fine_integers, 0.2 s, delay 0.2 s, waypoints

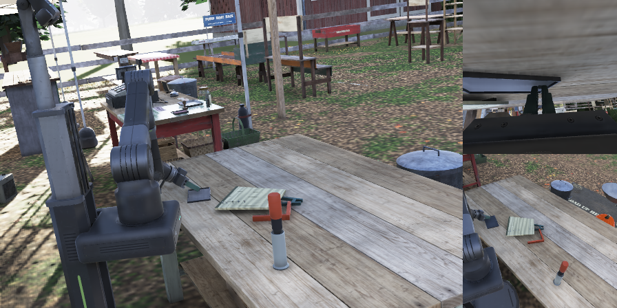R 188 543 18, 69 32 -64, -42 91 0, 6. Base. Camera 412 -1543 740, -3 96 -27, 99 -1 -11
18776,54283,1836,-4913,22253,2298,627,0,0,0

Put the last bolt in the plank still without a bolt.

19088,54132,3371,-4925,22269,2265,568,16,-48,0
